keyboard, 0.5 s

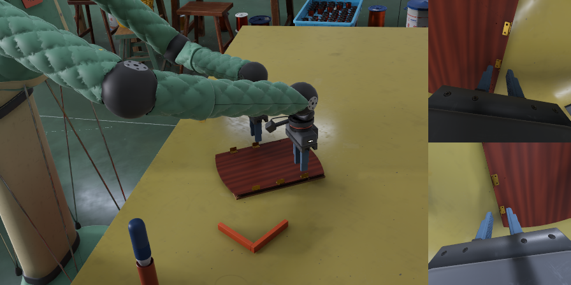R 177 824 1150, 0 100 -1, -28 1 96, 30. L 61 838 1342, 0 100 0, -27 0 96, 30. Camera 1655, -5 54 84, 100 9 0

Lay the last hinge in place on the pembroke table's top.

L> d6 r10 w1
